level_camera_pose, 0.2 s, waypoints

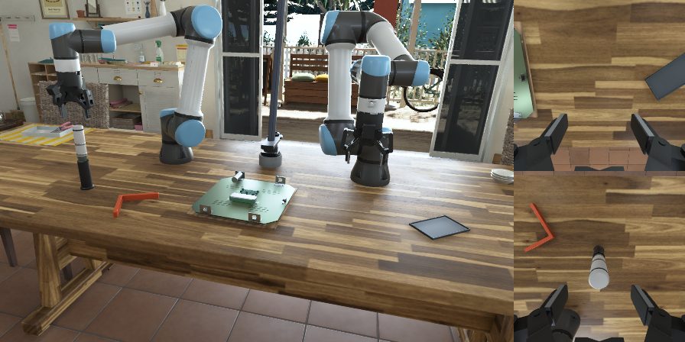R -624 305 1289, -1 100 0, -97 -1 26, 85. L 322 378 1055, 0 100 -1, 97 0 -26, 85. Camera 1338, 0 37 93, 100 -1 0
R344576572499600500403499526085 L581594514500600499597500474085

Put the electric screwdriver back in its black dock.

R344573572499600501403499526085
